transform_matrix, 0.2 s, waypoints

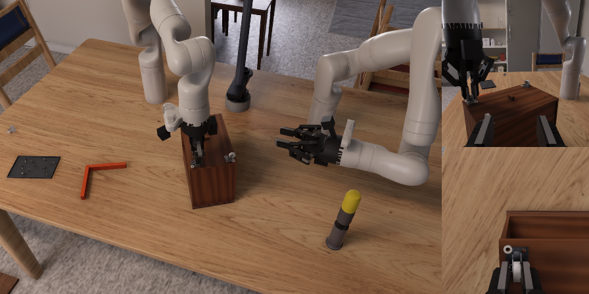R 502 28 220, 0 0 -100, -86 -51 0, 11. L 411 249 270, -8 -99 -7, -100 8 0, 40. Camera 1150 309 967, -67 -22 -71, -32 95 1
right matrix: 0.507 -0.862 -0.005 0.502 -0.862 -0.507 0.001 0.028 -0.003 0.004 -1.000 0.220; gripper: 0.011
left matrix: -0.005 -0.997 -0.082 0.411 -0.067 0.082 -0.994 0.249 0.998 0.000 -0.067 0.270; gripper: 0.040

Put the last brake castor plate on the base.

right matrix: 0.506 -0.863 -0.004 0.502 -0.863 -0.506 0.003 0.028 -0.005 0.002 -1.000 0.220; gripper: 0.021
left matrix: -0.003 -0.997 -0.082 0.411 -0.067 0.082 -0.994 0.249 0.998 0.003 -0.067 0.270
